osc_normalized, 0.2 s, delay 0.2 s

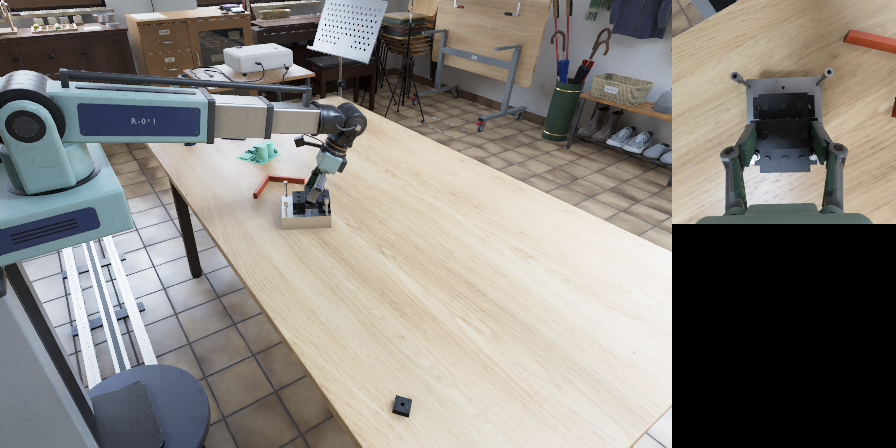R 615 -20 844, -41 20 -89, 46 89 -1, 66. Base. Camera 91 -935 1428, 46 70 -55, 84 -55 1

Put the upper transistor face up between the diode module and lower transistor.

[0.000, 0.000, -0.032, 0.000, 0.000, 0.000, -0.16, 0.000, 0.000, 0.000]
